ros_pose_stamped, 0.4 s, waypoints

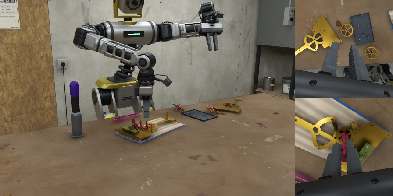R 556 -165 84, 0 0 -100, 87 -50 0, 11. L 395 290 307, 41 -11 -90, -26 -97 0, 20. Base. Camera 1568 -701 450, -85 46 -25, 47 88 -1
right_pose: {position: {x: 0.5557, y: -0.1645, z: 0.0839}, orientation: {x: -0.866, y: -0.500, z: 0.000, w: 0.001}}
right_gripper: {position: 0.0107}
left_pose: {position: {x: 0.3948, y: 0.2902, z: 0.3068}, orientation: {x: 0.967, y: -0.126, z: 0.217, w: 0.030}}
left_gripper: {position: 0.0198}
base: {forward: 0.0000, left: 0.0000, turn_left: 0.000}

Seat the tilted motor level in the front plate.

right_pose: {position: {x: 0.5566, y: -0.1649, z: 0.1030}, orientation: {x: -0.864, y: -0.504, z: 0.001, w: -0.002}}
right_gripper: {position: 0.0456}
left_pose: {position: {x: 0.3953, y: 0.2906, z: 0.3073}, orientation: {x: 0.968, y: -0.126, z: 0.215, w: 0.028}}
base: {forward: 0.0000, left: -0.0001, turn_left: 0.000}
